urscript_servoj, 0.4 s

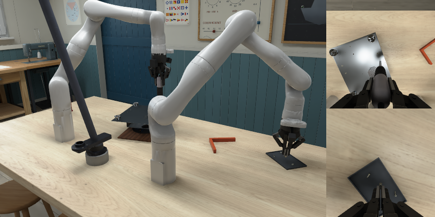R joints -32 47 17 87 -18 50 -105, 460 -679 55, 1 3 -100, -32 95 3, 2. L joints 30 32 -31 71 16 81 -60, 405 -46 292, 0 0 -100, 0 -100 0, 31. Camera -679 -907 599, 75 58 -31, 61 -79 -2
servoj([-0.5660, 0.8196, 0.2929, 1.5133, -0.3198, 0.8752, -1.8349]) # right
rq_move(249) # right
servoj([0.5239, 0.5560, -0.5461, 1.2356, 0.2822, 1.4206, -1.0442]) # left
rq_move(162) # left

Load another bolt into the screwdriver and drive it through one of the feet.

servoj([-0.6720, 0.7679, 0.1072, 1.5310, -0.2627, 0.9729, -1.4851]) # right
rq_move(252) # right
servoj([0.5255, 0.5615, -0.5443, 1.2267, 0.2835, 1.4249, -1.0414]) # left
rq_move(191) # left
